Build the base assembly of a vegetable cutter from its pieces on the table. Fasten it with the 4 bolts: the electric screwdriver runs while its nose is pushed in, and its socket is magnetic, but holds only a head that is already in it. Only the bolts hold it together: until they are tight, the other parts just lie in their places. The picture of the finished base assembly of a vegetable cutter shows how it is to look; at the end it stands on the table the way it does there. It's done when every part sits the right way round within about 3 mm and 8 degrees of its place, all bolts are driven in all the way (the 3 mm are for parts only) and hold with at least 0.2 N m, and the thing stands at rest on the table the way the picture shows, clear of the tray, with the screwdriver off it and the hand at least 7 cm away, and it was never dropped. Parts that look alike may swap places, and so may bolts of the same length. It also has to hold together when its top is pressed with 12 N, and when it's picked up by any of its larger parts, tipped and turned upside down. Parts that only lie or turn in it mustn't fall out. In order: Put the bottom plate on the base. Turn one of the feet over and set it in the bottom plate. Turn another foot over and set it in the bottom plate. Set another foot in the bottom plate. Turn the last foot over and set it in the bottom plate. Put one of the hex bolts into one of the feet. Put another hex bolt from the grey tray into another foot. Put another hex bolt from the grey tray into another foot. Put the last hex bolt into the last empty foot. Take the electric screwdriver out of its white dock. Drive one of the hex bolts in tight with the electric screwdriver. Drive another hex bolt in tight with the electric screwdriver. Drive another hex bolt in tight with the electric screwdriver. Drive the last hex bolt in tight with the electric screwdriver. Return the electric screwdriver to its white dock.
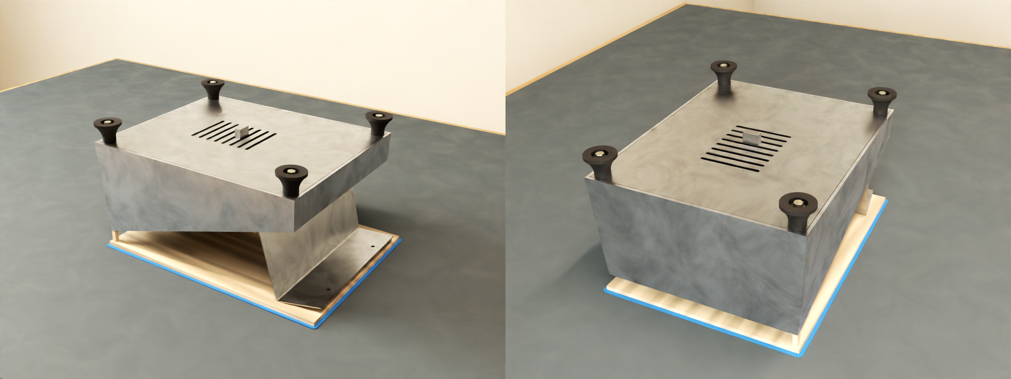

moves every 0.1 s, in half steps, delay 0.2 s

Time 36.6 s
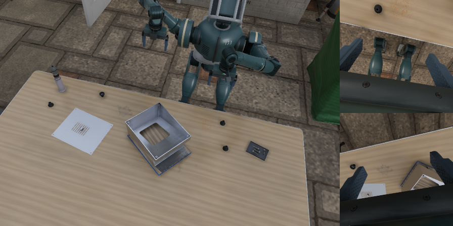C554 R493743537500600501598500478110e477713607 L581759487500600500402500521110e646736506

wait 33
E494501
E477506
E458510
E450512
E462509
hold
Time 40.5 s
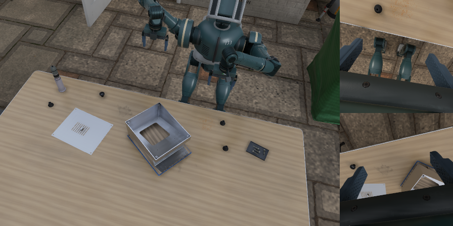C554 R493743537500600501598500478110e477713607 L581759487500600500402500521110e646736506

hold
hold
hold
hold
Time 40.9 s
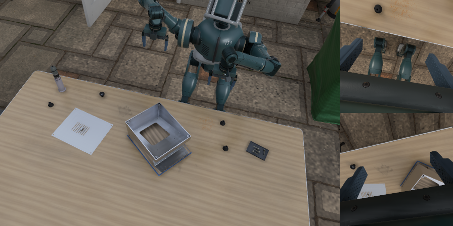C554 R493743537500600501598500478110e477713607 L581759487500600500402500521110e646736506

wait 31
R500492500 L500492500
R500476500e500476500 L500476500e500476500
R500462500e498458501 L500460500e502460499
R500456500e496452502 L500456500e501454497
R500464500e496460502 L500464500e501462497
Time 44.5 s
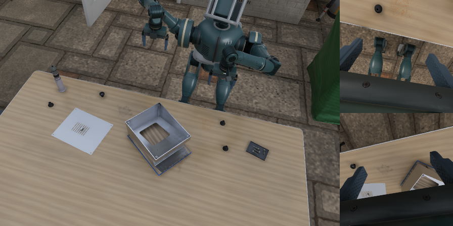C554 R493739537500600501598500478110e478708607 L581755486500600500402500521110e646732506

R500476500 L500476500
hold
hold
hold
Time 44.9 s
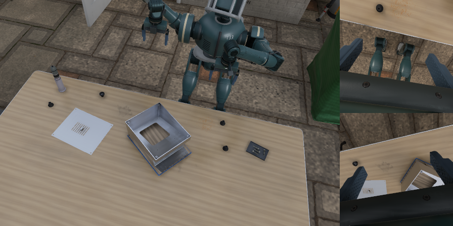C554 R493733537500600501598500478110e477703607 L581749487500600500402500521110e646727506

hold
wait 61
B502498500
B506495500
B513489500
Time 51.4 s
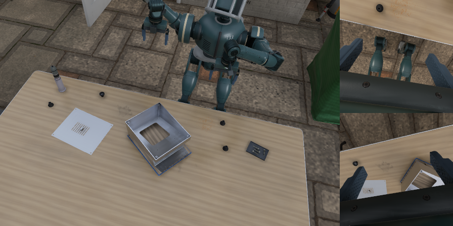C554 R493733537500600501598500478110e477703606 L581748487500600500402500521110e646727506

B520483500
B526478500
B531474500
B535470500
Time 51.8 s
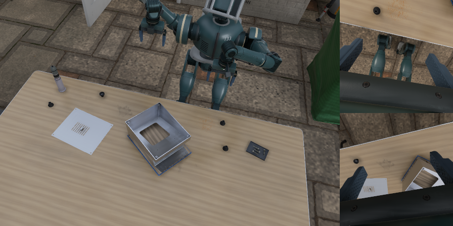C554 R486733533500600501598500478110e469703600 L575748482500600500402500521110e638727500

B539467500
B542464500
B543463500
B543463500
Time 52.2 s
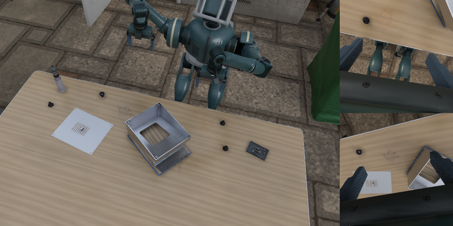C554 R470733521500600501598500478110e452703588 L559748470500600500402500521110e621727487

B542464500
B541465501
B538467501
B535470500
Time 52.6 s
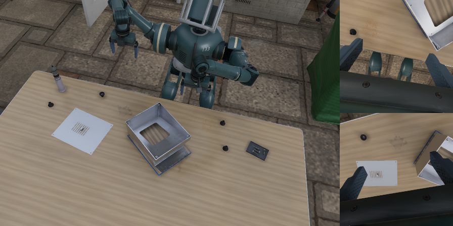C554 R451733506500600501598500478110e433703573 L540748455500600500402500521110e602727473

B530474500
B525478500
B519484500
B513490500
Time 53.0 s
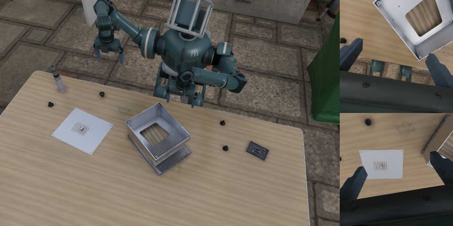C554 R436733495500600501598500478110e419703563 L524748444500600500402500521110e588727462

B507495500
hold
hold
hold
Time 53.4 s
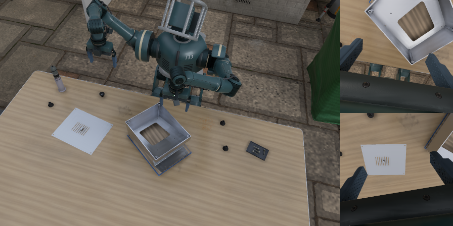C554 R431733491500600501598500478110e415703560 L520749440500600500402500521110e584727459

hold
hold
hold
hold
hold
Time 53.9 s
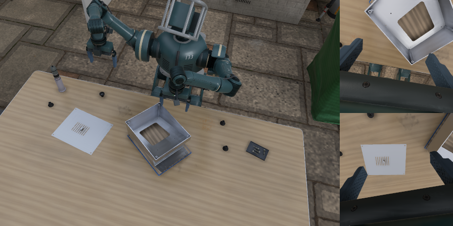C554 R431733491500600501598500478110e416703560 L520748440500600500402500521110e584727459

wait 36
R500502500500500500460
R495514498500502500460
R486530497500506500460
R476554506500520500460
R468574518500536500460
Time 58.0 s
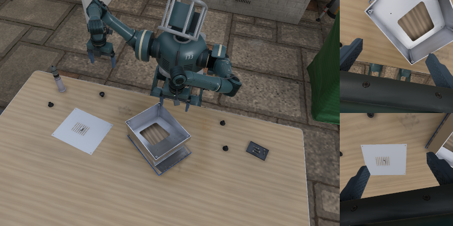C554 R430735491500600501597500477095e415703560 L520748440500600500402500521110e584727459

R466580527500552500460
R470578532500562500460
R473576533500568500463
R475576534498568501500
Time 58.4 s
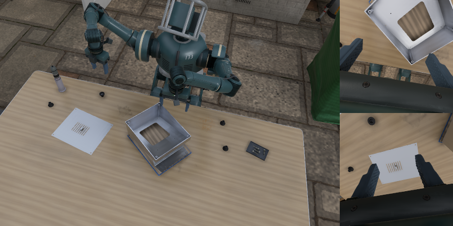C554 R423752496500600501583500444054e408714567 L520748440500600500402500521110e584727459

R473576533500570500500
R472578531500570500500e485554537
R471578529500568500500e501526543
R469576530501568502500
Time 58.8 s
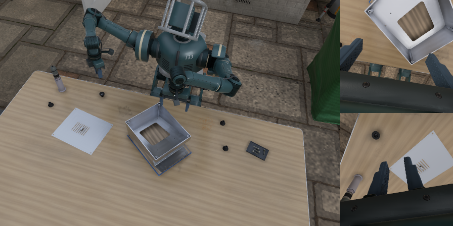C554 R418766501501600500550500414026e403725573 L520748440500600500402500521110e584727459

R467578529501570502500
R469580524500570500500
R469578515500568500500e508496514
R467578505500568500500
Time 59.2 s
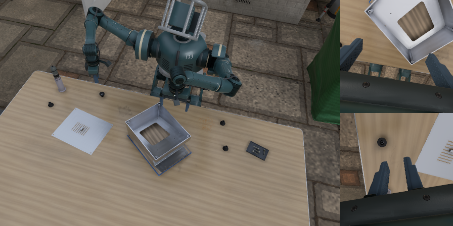C554 R411783507500600499502499400026e404728582 L520748440500600500402500521110e584727459

R466576492500570500500
R466572480500570500500
R468568466500568500500
R471564451500568500500
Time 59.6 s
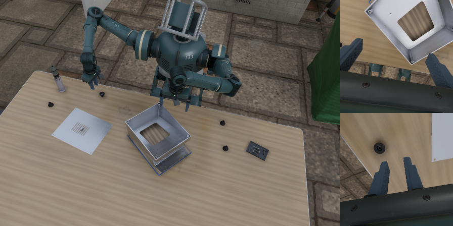C554 R403801507500600500448500415026e403730580 L520748440500600500402500521110e584727459

R473552440501568502500
R474544433499568503500
R476536428498570501500e488668436
R477528423498570501500
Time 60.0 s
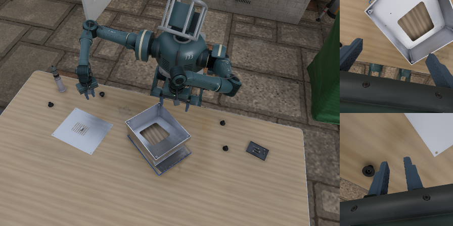C554 R397813495499600500413499450026e396752570 L520748440500600500402500521110e584727459

R482520414501568502500
R485516411501568502500
R487512410501568502500e522546402
R490508413499566503500
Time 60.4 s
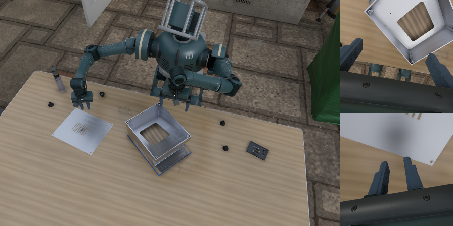C554 R393818478500600500400500500026e399779551 L520748440500600500402500521110e584726459

R490506413499554503500
R490508420498538501500
R493512440498522501500
R498516464
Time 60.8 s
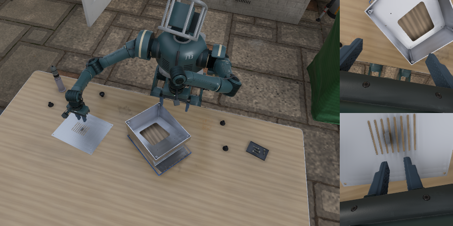C554 R391821460500600501408499539026e405783531 L520748440500600500402500521110e584727459

R500520485
R500524494
R499518498
hold
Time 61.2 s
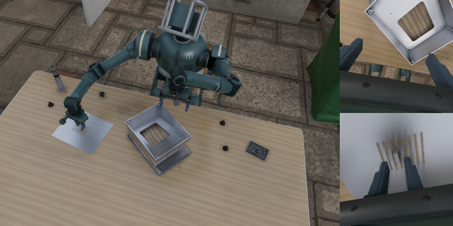C554 R391825456499600500409499542026e407783527 L520748440500600500402500521110e584727459

hold
hold
R498500501500502500500
hold
R500500500500500500500
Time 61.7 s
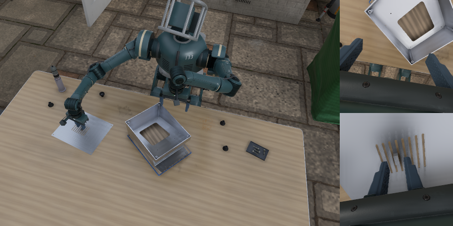C554 R391826455499600500409499542026e407784527 L520748440500600500402500521110e584727459

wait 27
R500504500
R498512501
R498520501
R500520500
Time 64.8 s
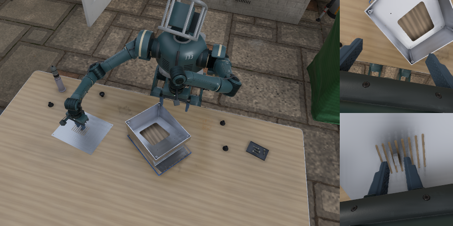C554 R391827455499600500409499542026e407785527 L520748440500600500402500521110e584727459

R500518500
R500516500
R500512500
hold
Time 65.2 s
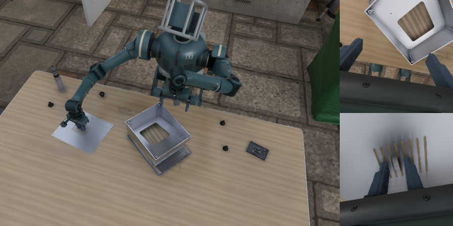C554 R391831455499600500409499542026e408786527 L520748440500600500402500521110e584727459

hold
R500500500500500500474
hold
hold
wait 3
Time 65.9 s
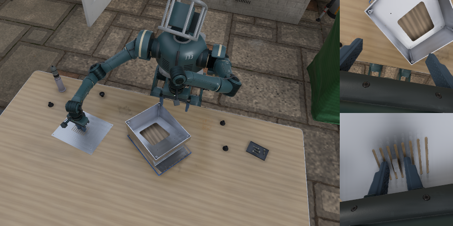C554 R391832455499600500409499542025e408786527 L520748440500600500402500521110e584727459

hold
hold
hold
hold
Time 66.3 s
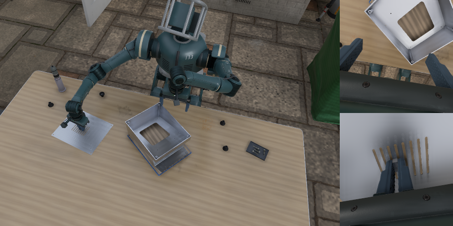C554 R391832455499600500409499542007e408786527 L520748440500600500402500521110e584727459

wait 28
R498488501 L507502501
R498472501 L518504501500498500500e522496502
R506442498 L533502501497490503500e546486507
R517410495 L548500502494478507500e567476515
R530396494e486452488 L560496503491466510500e584470524
R541398494e482438492 L566490503490458513500e593468535
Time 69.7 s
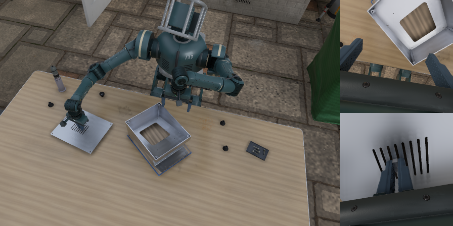C554 R391827455499600500409499542007e407784527 L523749440499600499402500518110e589726460

R551400492e485434491 L571486505491452515500e596468544
R560404493e491438484 L574486506492452516500
R565404490e497438482 L576486505492452518500
R572412492e500438480 L577492503494452518500
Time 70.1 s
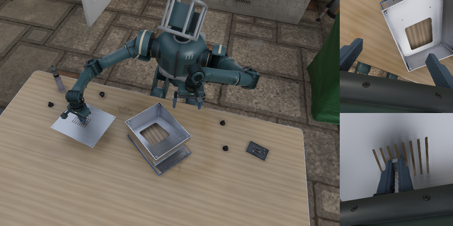C554 R400804454499600500409499542007e404770524 L538747441491599490402490485110e613719469

R578418489500500500500e505438476 L576498501495452519500
R582422490e509438475 L574508502496454521500
R586426488500504500500e514436470 L575516503496454521500
R590428487499510498500e520432470 L573522504497456523500e574544554
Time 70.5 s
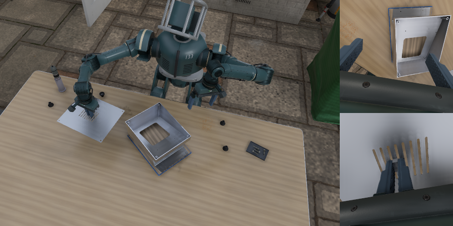C554 R415786452499600500410499543007e405757519 L554746441482596480415475453110e631724478

R592440488499514498500e524432470 L571530505499466518500
R597450488500516500500e531436470 L572536502500480511500
R604458485500516500500e536432468 L569538504
R605470487500516500500e540434470 L568544507
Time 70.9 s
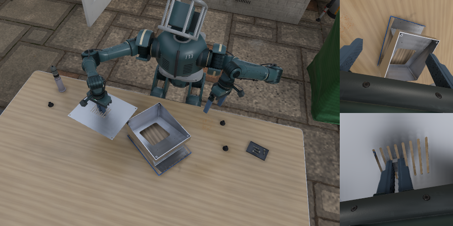C554 R435773449499600501414499550007e410743513 L570751442475593472436463433110e646734489

R605480487500514500500e544438471 L568544507
R603488487500514500500 L568542508
R605498487499516498500 L564536508
R609510485499516498500e555488455 L558530504
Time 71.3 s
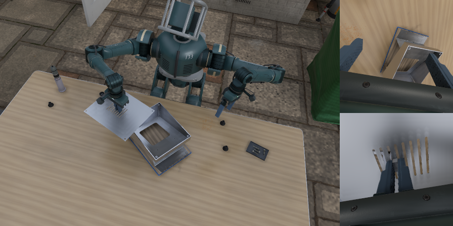C554 R457768447499600501420498560007e419731505 L584760443475593472437462432110e654743499

R604522485500516500500 L545520503
R600532486500516500500 L534514503
R592542488499516498500 L520506502
R586556488499516498500
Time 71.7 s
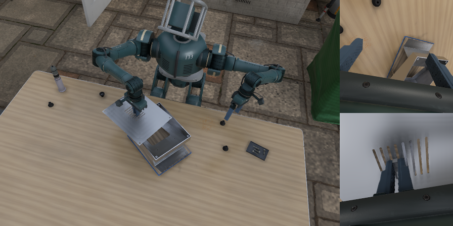C554 R480772443499600501429498570007e432730496 L596766444475593472437462432110e658749507

R576560490500514500500
R560558494500510500500 L500500500500498500500
R538548497
R516538498
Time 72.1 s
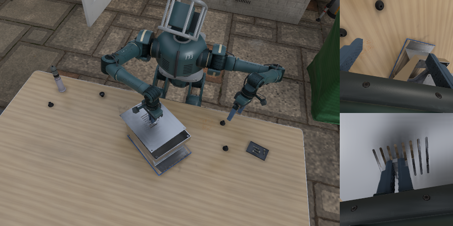C554 R497784441499600501437498578007e441735489 L597767444475593472437463432110e658750507

R504522498
hold
R500496500
hold
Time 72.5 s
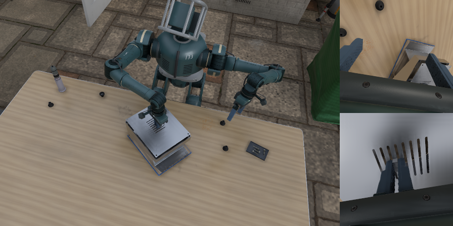C554 R501791441500600501438499578007e443737487 L597767444475593472438463431110e658750507

R500496500
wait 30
R502500499498500501500
R502508495494500500500
R502514495494500500500
R498514496
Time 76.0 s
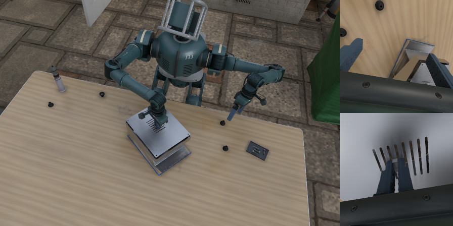C554 R501792440499600500438499578007e442738487 L597767444475593472438463431110e658750507

R500512500
R501508502
R500502504
R500500504
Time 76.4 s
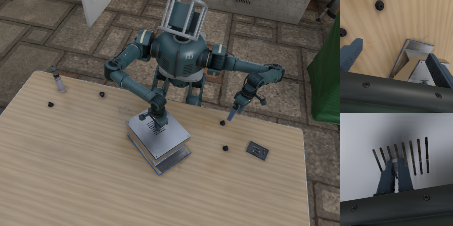C554 R501796440499600498438501578007e442739487 L597767444475593472438463431110e658750507

R499500507
R500500506
R502500504501500502500
R500498500
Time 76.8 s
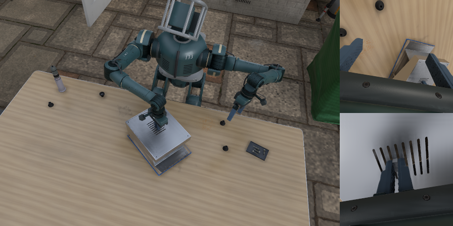C554 R501796441500600499438501578007e441739487 L597767444475593472438463431110e658750507

hold
hold
hold
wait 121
R502502499502500499514
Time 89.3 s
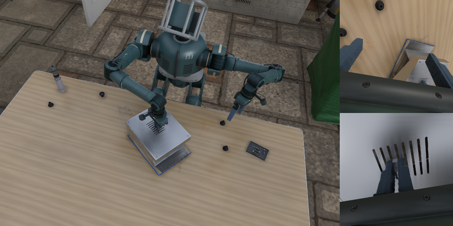C554 R501796441499600499438500578007e442739487 L597767444475593472438463431110e658750507

hold
R500502500
hold
L500500500500500500460
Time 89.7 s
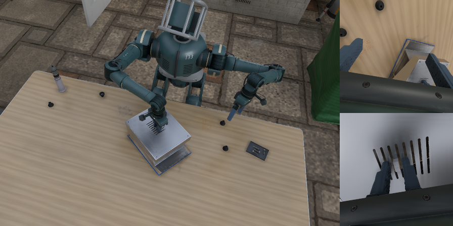C554 R501796441499600500438500578021e442740487 L597767444475593472438463431110e658750507

R500488500 L499508498500500500460
R500470500500500500526 L501522493502498499460
R500452500498488496500 L503544486507492497460
R501444502495470489500 L504562479514484496460
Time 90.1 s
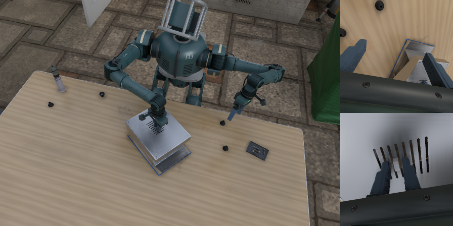C554 R501794441499600500438500578022e442738487 L597769444475593472438463431089e658750507

R501444502493452483500 L505574470517478495460
R502448504492442480500 L505582465520474492461
R499454509487438479500 L506588467521472489500
R496458512484438478500 L507590469520470490500
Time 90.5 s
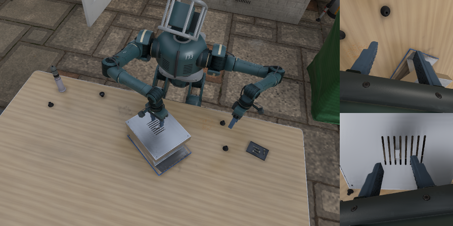C554 R501783441508600497420508560047e439736489 L598781439481596479446472420058e657750505

R494460518483440479500 L506588478518470490500
R495462519481440480500 L506590489517472489500
R492468523477440481500 L503590497516474487500
R489472526473442483500 L502588499514474488500
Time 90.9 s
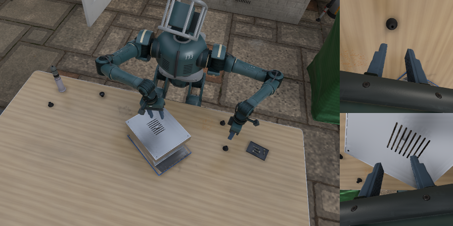C554 R500773444528596493405529512047e429739495 L600803433493599493465491407032e652750494

R486474530471444482500 L502574499510482492500e486504476
R485476532469444483500 L503560501505490496500
R486480534467444483500 L500542500
R486484534465446484500 L500532500
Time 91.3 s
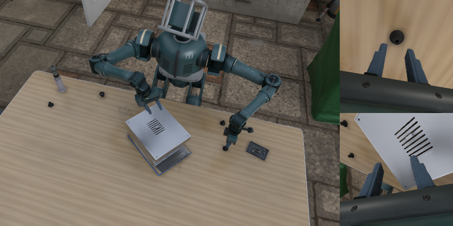C554 R497768450544589488414538466047e419744502 L600819433500600500478500402032e649752489

R484484535463448485500 L500518500
R482484536462448486500
R484484535459450485500
R483484533457452485500
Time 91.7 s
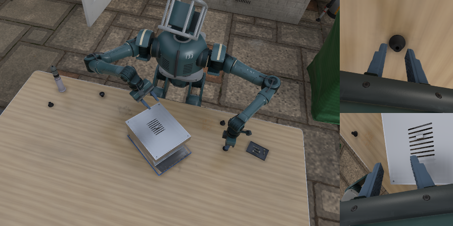C554 R494764458559580485439531427047e410751511 L600824433500600500478500402032e649753488

R483482533455456486500 L499500498
R483480533458460487500
R484480530468472492500
R487480525481482495500
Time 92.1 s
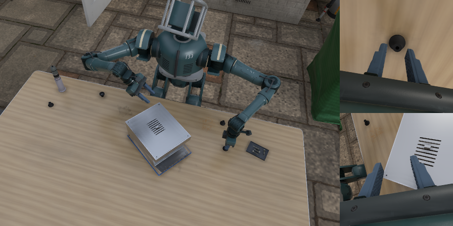C554 R491761464570569483466511407047e405756518 L600824433500600500478500402032e649753488

R494486516490492498500
hold
hold
hold
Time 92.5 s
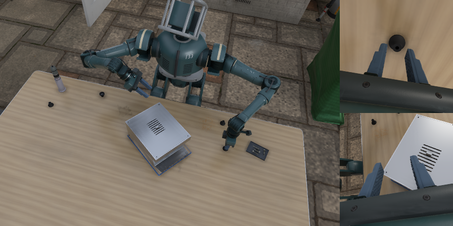C554 R489757468574564482477499403047e402758525 L600824433500600500478500402032e649753488

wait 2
R498500501
hold
R500500500
hold
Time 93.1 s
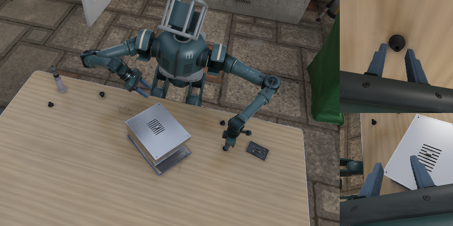C554 R489757468574564482477500403047e402758525 L600824433500600500478500402032e649753488

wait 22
L500504500
L502512499
L502520499
L502520499
L502514499
